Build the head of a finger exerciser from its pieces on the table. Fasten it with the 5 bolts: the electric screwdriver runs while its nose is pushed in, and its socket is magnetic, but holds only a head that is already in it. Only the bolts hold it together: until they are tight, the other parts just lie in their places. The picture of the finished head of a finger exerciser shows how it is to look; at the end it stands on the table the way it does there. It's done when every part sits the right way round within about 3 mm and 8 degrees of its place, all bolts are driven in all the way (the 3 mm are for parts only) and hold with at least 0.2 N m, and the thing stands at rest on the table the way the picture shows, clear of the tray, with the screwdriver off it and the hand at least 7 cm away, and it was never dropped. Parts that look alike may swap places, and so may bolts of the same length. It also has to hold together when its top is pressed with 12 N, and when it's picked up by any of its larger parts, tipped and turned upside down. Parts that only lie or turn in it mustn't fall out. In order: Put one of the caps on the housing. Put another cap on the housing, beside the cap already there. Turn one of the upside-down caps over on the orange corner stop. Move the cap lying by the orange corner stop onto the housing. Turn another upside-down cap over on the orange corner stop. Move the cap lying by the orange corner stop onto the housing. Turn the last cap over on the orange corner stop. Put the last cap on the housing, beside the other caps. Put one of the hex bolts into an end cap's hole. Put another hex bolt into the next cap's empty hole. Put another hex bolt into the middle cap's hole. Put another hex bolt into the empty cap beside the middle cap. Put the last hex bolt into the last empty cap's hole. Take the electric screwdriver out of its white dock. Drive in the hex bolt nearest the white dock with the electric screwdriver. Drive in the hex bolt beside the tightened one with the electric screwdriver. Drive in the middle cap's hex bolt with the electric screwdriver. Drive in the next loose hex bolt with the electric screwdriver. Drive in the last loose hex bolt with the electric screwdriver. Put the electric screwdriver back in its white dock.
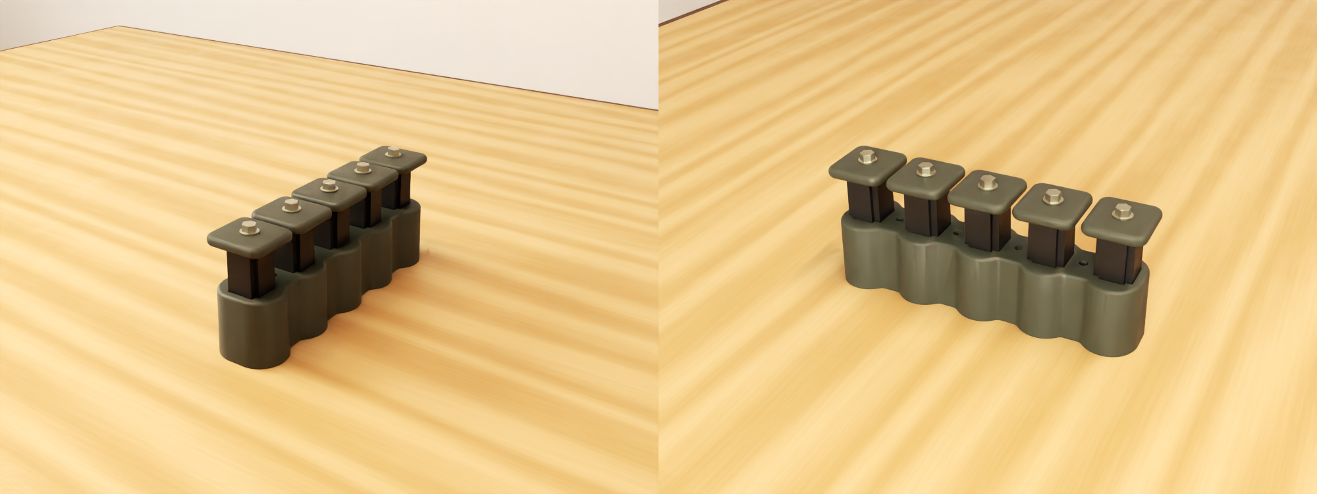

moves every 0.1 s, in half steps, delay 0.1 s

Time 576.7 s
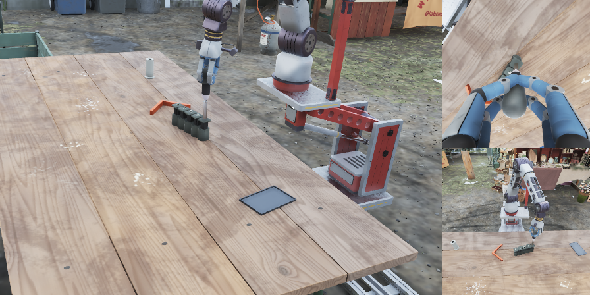C526 R498640669492600504476502403000t521498641i518507642m482509644r482486646e556530728

R500536504
hold
hold
R501536503
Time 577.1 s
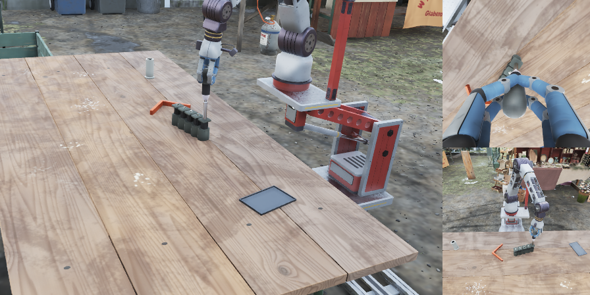C526 R498640669492600504476502403000t521498641i518507641m482509644r482486646e556530728

hold
R500538504
hold
hold
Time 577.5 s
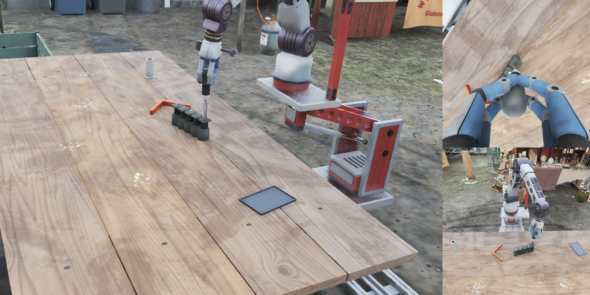C526 R498641669492600504476502403000t521498641i518507641m482509644r482486646e556530728

hold
hold
hold
R501536503
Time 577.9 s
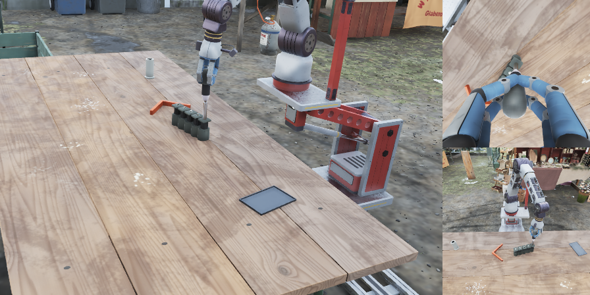C526 R498641669492600504476502403000t521498641i518507641m482509644r482487646e555530728

hold
R500536504
R502538505
hold
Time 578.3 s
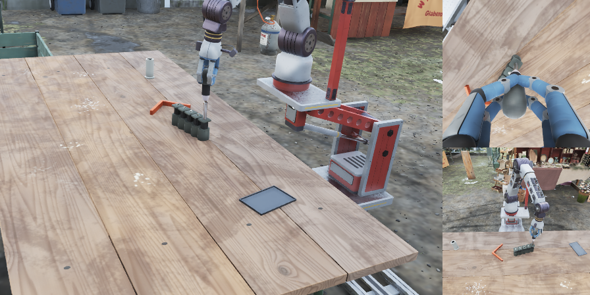C526 R498641669492600504476502403000t521498640i518507641m482508643r482486646e555530728

Rm500464475
R500536504
hold
hold
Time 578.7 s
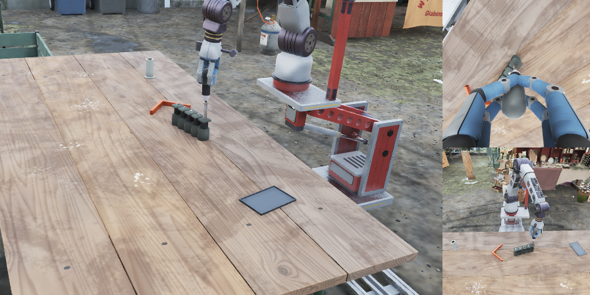C526 R498641669492600504476502403000t521498640i518507641m482508643r482487646e555530728

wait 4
R500520504
R496408500
R493290497
R497354501i500464476m500464474r500546467
R502534505t497520487m500464473
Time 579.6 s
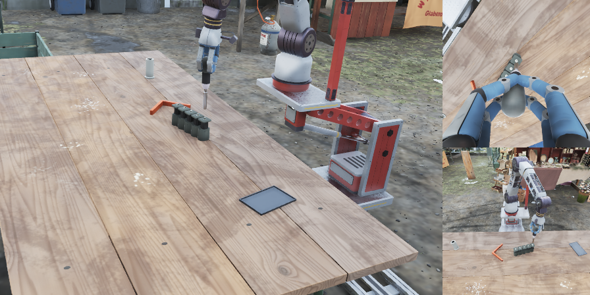C526 R497615669492600504476502403000t521498641i518508642m482507644r482486646e561526735

R501610507
R502550505r500547466
Ri500463475m500464473
hold
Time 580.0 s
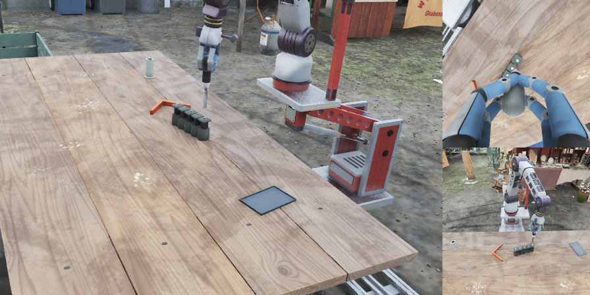C526 R498629670493600505476503403000t522498641i518508642m482507644r482486646e558528732

hold
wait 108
R498498510500502500500
R494498524500506500500
R484494545500510500500
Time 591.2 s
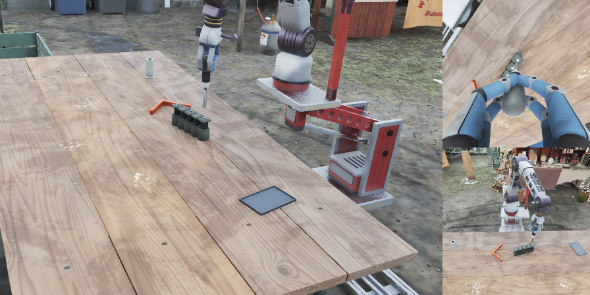C526 R497629671493600505475503403000t522498641i518508642m482507644r482486646e558528732

R475490565500516500500
R467486584500520500500
R462484595500522500500
R459486600500524500500
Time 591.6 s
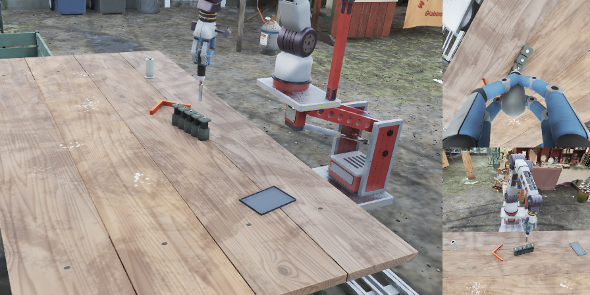C526 R492627685493600506464503407000t522498641i518508642m482507644r482486646e559525739

R460488603500524500500
R459490605502524501500
R458490608502524501500
R456494607502524501500
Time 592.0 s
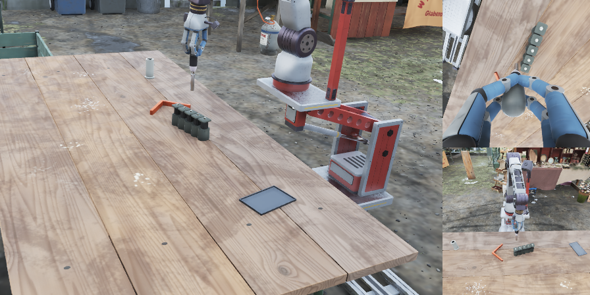C526 R483625706494600507449503414000t522498641i518508642m482507644r482486646e559523748

R457496606502526501500
R458496604502526501500
R460496607500524500500
R462496608499524502500
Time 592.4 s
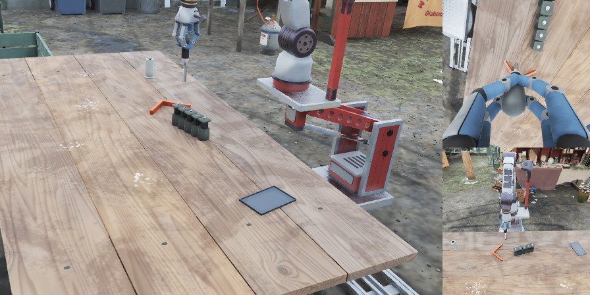C526 R474624728496600508434503425000t522498641i518508642m482507644r482486646e557522755

R462498608501524503500
R460496607502524501500
R460496609502524501500
R460498609502526501500
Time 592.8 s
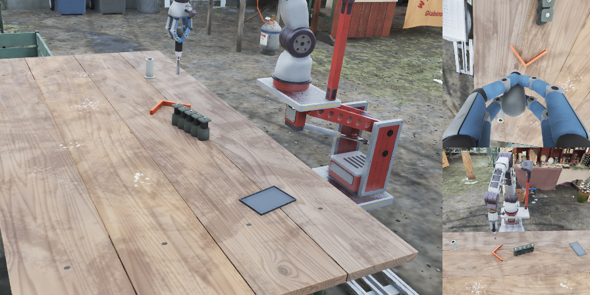C526 R466624750497600508422502437000t522498641i518508642m482507644r482486646e554523761

R458502608502526501500
R456502607502524501500
R458500608502524501500
R459500606502524501500
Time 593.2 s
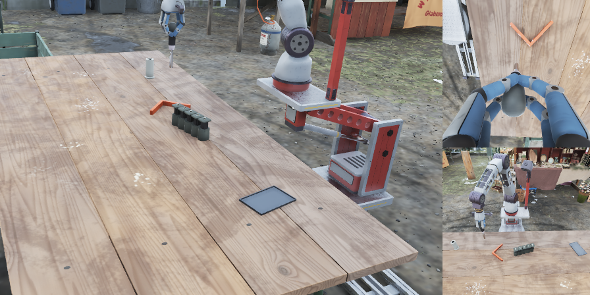C526 R456624775498600509411502453000t522498641i518508642m482507644r482486646e545526769

R459500606502524501500
R459502605502524501500
R458506602502524501500
R457506601502524501500
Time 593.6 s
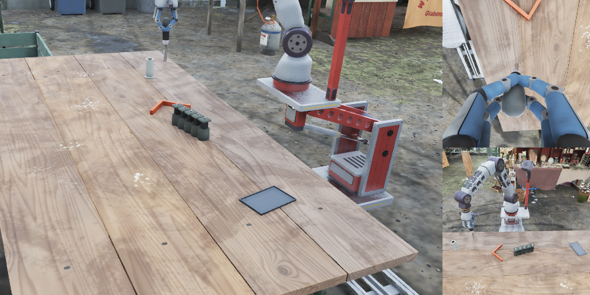C526 R449625794499600509406502467000t522498641i518508642m482507644r482486646e539529775

R457506601502524501500
R456506603502524501500
R453506604500526500500
R455506605500526500500
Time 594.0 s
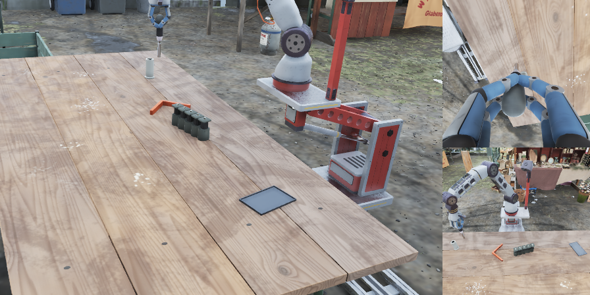C526 R440627815501600510401502484000t522498641i518508642m482507644r482486646e528537784

R458506602501524503500
R464506595501522503500
R468506586502518501500
R473508565502514501500
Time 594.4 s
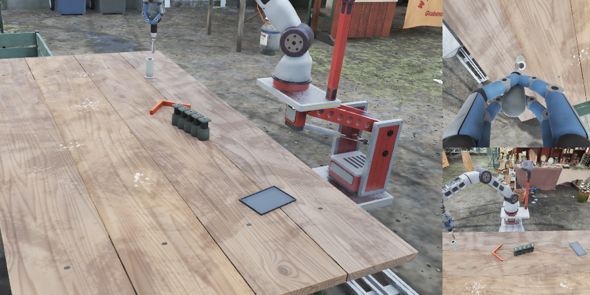C526 R431628835502600509400502501000t522498641i518508642m482507643r482487646e518548795

R482504540502510501500
R492502518
hold
hold
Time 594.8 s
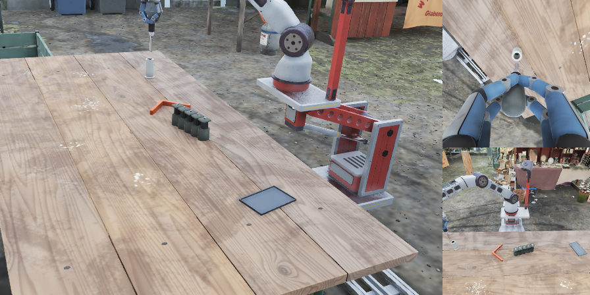C526 R428629842502599510400502507000t522498641i518508642m482507643r482487646e513556800

hold
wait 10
R500500496
R498502490498500499500
R497508483
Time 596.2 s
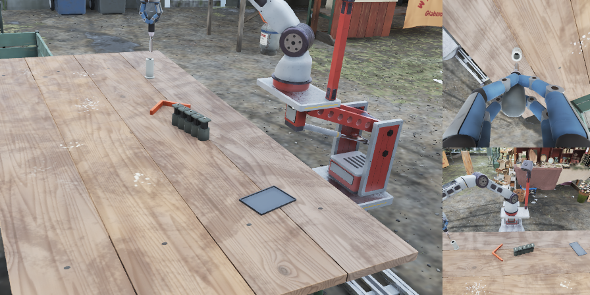C526 R428629842502599510400502507000t522498641i518508642m482507643r482487646e513555800

R498516479498500499500
R498524479498500499500
R498534484
R499546488498500499500
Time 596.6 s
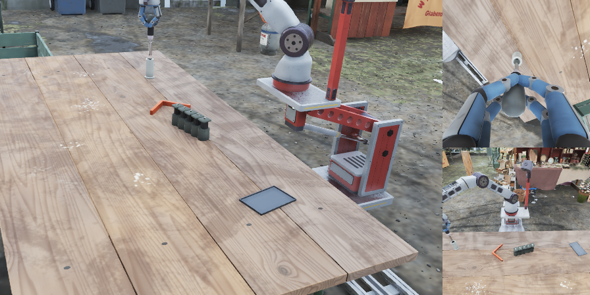C526 R427633838503600509400502507000t522498641i518508642m482507643r482487646e513555799

R499554493
R499558497
R500558500
R500552500
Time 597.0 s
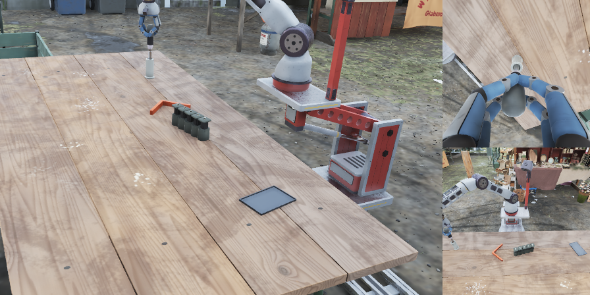C526 R427646837503600508400503507000t522498641i518508642m482507643r482487646e510559799

R500546500
R500536500
R500528500
R500522500
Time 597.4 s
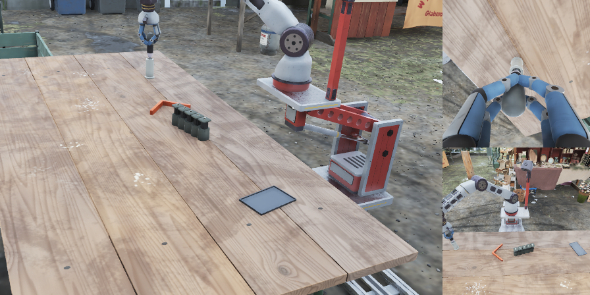C526 R427654837503600508400503507000t522498641i518508642m482507643r482487646e509561800

R500518500
R500512500
R500506500
hold
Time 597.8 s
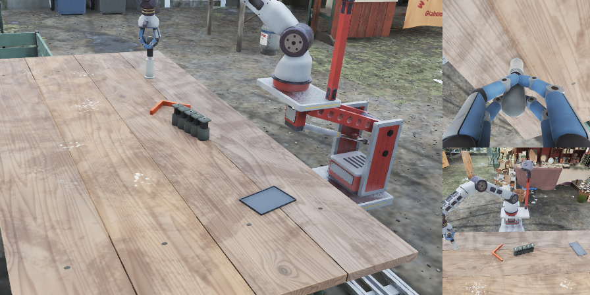C526 R427658837503600508400503507000t522498641i518508642m482507643r482487646e508562800

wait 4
R500500500t498516490i500468480m500469479r500542472
Rt498494501i500493497m500494496r500516492
Rt499467505i500526504m500527503r500481500
Rt498463506i500538504m500539503r500468500
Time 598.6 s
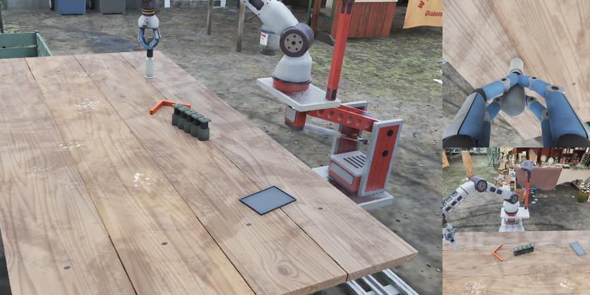C526 R427658837503600508400503507000t522496642i518508642m482507644r482485647e508562800

Rt498458505i500545504m500544502r500465499
Rt497478500m500527499r500478499
Rt498491499i500509499m500509499r500493499
Rt499499500i500499500m500499500
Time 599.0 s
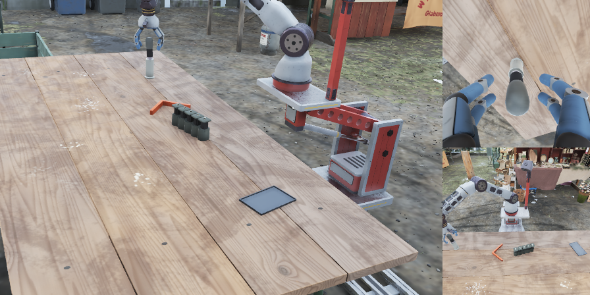C526 R427658837503600508400503507080t519453647i518550647m482549646r482453646e508562800

R500498500t500501500i500496500
R500492500
R500478500
R500460500m500499500
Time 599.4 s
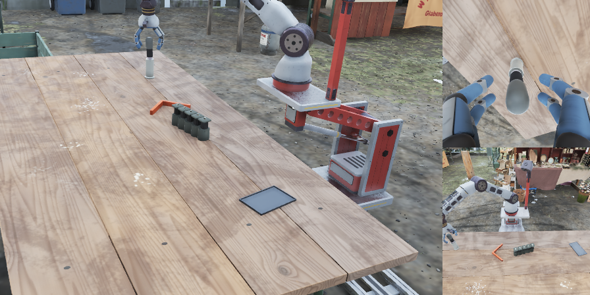C526 R427657837503600508400503507077t518454647i518547646m482547646r482453646e508562800

R500444500
R500432500
R500426500
R500428500
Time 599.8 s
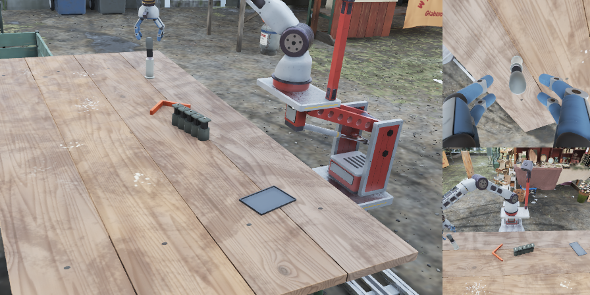C526 R427645837503600508400503507077t518454647i518546646m482546646r482453646e510559799

R500440500
R500454500
R500474500
hold
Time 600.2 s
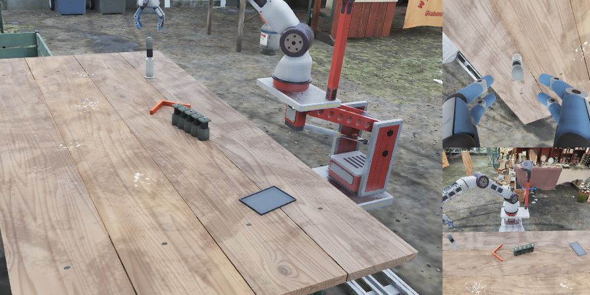C526 R427633837503600508400503507077t518454647i518546646m482546646r482453646e512556798

R500498500
hold
hold
hold
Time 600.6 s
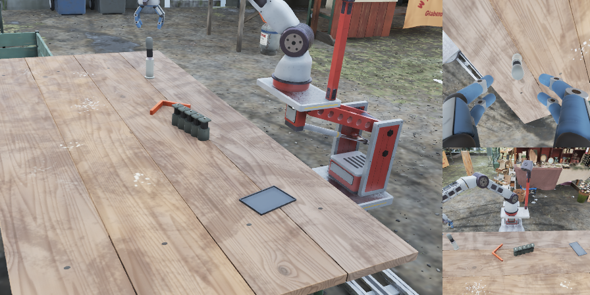C526 R427633837503600508400503507077t518454647i518546646m482546646r482453646e512556798

hold
hold
hold
hold
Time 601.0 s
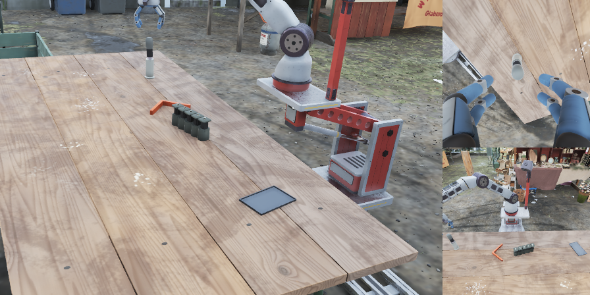C526 R427633837503600508400503507077t518454647i518546646m482546646r482453646e512556798

done
